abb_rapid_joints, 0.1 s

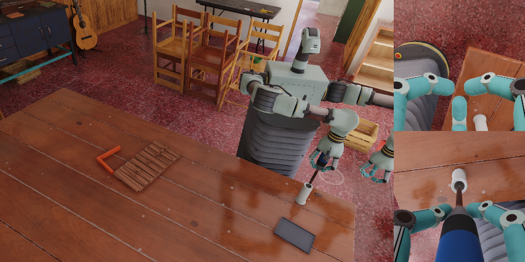R joints 110 3 -97 87 -103 104 19, 459 67 239, 1 -1 -100, -86 -50 0, 21, tips 0 -18 146, 17 8 146, -17 8 146. L joints 109 64 -107 118 -116 104 44, 417 330 161, 0 0 -100, 92 39 0, 14, tips 0 15 133, 13 -8 133, -13 -8 133. Torso joints 301. Base. Camera 1233 -444 997, -77 -1 -64, -7 99 8
T_ROB_R: MoveAbsJ [110.2,2.7,-96.8,86.8,-103.1,103.9,19.4], vmax, fine, tool0;
T_ROB_R: g_MoveTo 21.0;
T_ROB_R: Set_thumb [0.0,-18.4,145.6];
T_ROB_R: Set_index [16.6,8.5,145.9];
T_ROB_R: Set_middle [-16.6,7.9,145.9];
T_ROB_L: MoveAbsJ [108.6,63.7,-107.2,118.1,-115.6,103.6,43.5], vmax, fine, tool0;
T_ROB_L: g_MoveTo 14.3;
T_ROB_L: Set_thumb [0.0,15.2,132.5];
T_ROB_L: Set_index [12.8,-7.8,132.8];
T_ROB_L: Set_middle [-13.3,-7.7,132.5];
Set_torso [301.0];
Set_base [0.0,0.0,0.0];

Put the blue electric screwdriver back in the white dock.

T_ROB_R: MoveAbsJ [107.2,2.7,-98.0,88.0,-105.0,101.4,21.6], vmax, fine, tool0;
T_ROB_R: g_MoveTo 6.1;
T_ROB_R: Set_thumb [-1.0,0.6,134.6];
T_ROB_R: Set_index [-12.5,-6.2,124.9];
T_ROB_R: Set_middle [11.3,-6.3,125.9];
T_ROB_L: Set_thumb [0.0,14.9,132.5];
T_ROB_L: Set_index [12.1,-7.0,132.7];
T_ROB_L: Set_middle [-13.3,-7.8,132.5];
